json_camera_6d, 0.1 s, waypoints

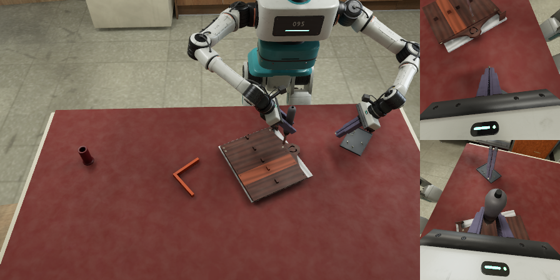R 327 -54 1381, 66 41 62, 8 79 -61, 31. L 559 -27 1481, -57 50 66, 0 -80 61, 2. Base. Camera 1235, -2 -61 -79
{"right": {"position": [0.327, -0.054, 1.381], "rotation": [0.745, -0.449, -0.493, 0.076, 0.792, -0.606], "gripper": 0.031}, "left": {"position": [0.559, -0.027, 1.481], "rotation": [-0.822, -0.348, -0.450, 0.005, -0.796, 0.605], "gripper": 0.002}, "base": [0.000, 0.000, 0.000]}

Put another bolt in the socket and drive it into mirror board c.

{"right": {"position": [0.327, -0.054, 1.380], "rotation": [0.745, -0.447, -0.495, 0.072, 0.792, -0.606], "gripper": 0.000}, "left": {"position": [0.520, -0.022, 1.472], "rotation": [-0.647, -0.464, -0.605, -0.002, -0.792, 0.610], "gripper": 0.004}, "base": [0.000, 0.000, -0.001]}
